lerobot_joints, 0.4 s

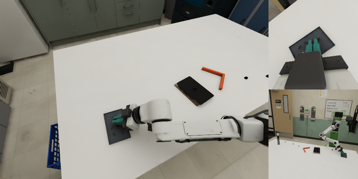R joints 73 54 -126 128 29 -40 16, 745 143 22, 42 64 -64, 84 -55 0, 6. Torso joints 382. Base. Head -25 52. Camera 510 163 536, 56 -26 -79, -42 -91 0
{"j1.pos": 73.3, "j2.pos": 54.4, "j3.pos": -126.1, "j4.pos": 127.9, "j5.pos": 29.0, "j6.pos": -40.0, "j7.pos": 16.1, "grip.pos": 7, "t1.pos": 381.5, "forward.pos": 0.0, "left.pos": 0.0, "turn_left.pos": 0.0, "pan.pos": -25.0, "tilt.pos": 52.0}

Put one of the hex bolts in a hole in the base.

{"j1.pos": 73.2, "j2.pos": 55.3, "j3.pos": -125.4, "j4.pos": 129.2, "j5.pos": 28.9, "j6.pos": -41.6, "j7.pos": 17.5, "grip.pos": 4, "t1.pos": 381.7, "forward.pos": 0.0, "left.pos": 0.1, "turn_left.pos": 0.0, "pan.pos": -24.9, "tilt.pos": 52.0}
